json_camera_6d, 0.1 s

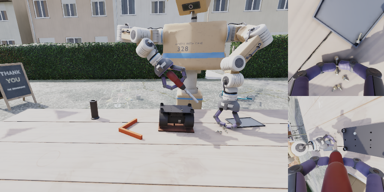R 170 -51 707, 70 71 6, -66 61 43, 23, tips 0 -20 130, 0 19 130. L 396 155 742, 1 96 28, 67 20 -72, 4, tips 0 13 130, 0 -8 123. Base. Camera 366, -2 -96 -28
{"right": {"position": [0.170, -0.051, 0.707], "rotation": [-0.267, 0.343, -0.901, -0.664, 0.613, 0.430], "gripper": 0.023, "thumb": [0.000, -0.020, 0.130], "index": [0.000, 0.019, 0.130]}, "left": {"position": [0.396, 0.155, 0.742], "rotation": [0.746, -0.197, 0.636, 0.665, 0.200, -0.719], "gripper": 0.004, "thumb": [0.000, 0.013, 0.130], "index": [0.000, -0.008, 0.123]}, "base": [0.000, 0.000, 0.000]}

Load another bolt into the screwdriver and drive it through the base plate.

{"right": {"position": [0.170, -0.051, 0.707], "rotation": [-0.267, 0.343, -0.900, -0.666, 0.610, 0.430], "gripper": 0.008, "thumb": [0.000, -0.007, 0.122], "index": [0.000, -0.003, 0.116]}, "left": {"position": [0.399, 0.168, 0.747], "rotation": [0.745, -0.201, 0.636, 0.667, 0.195, -0.720], "gripper": 0.009, "thumb": [0.000, 0.010, 0.130], "index": [0.000, -0.013, 0.133]}, "base": [0.000, 0.000, 0.000]}
